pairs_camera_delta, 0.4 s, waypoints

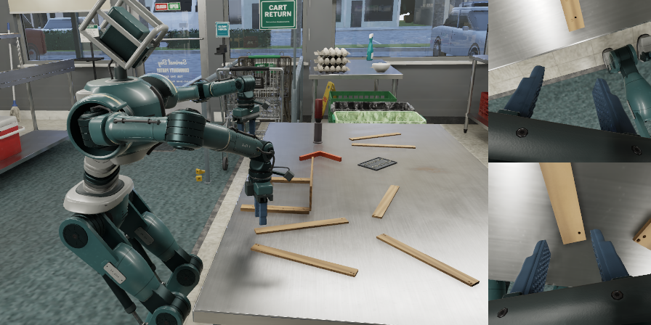R 49 164 1347, 1 95 32, 21 31 -93, 47. L 11 -99 1750, 3 95 31, -63 26 -73, 55. Base. Camera 631, -2 -95 -32

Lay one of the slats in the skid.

R: position x=+22 y=+28 z=+11 rotation rx=-0.1 ry=-0.3 rz=-0.8 grip=-1 | L: position x=+0 y=+0 z=+0
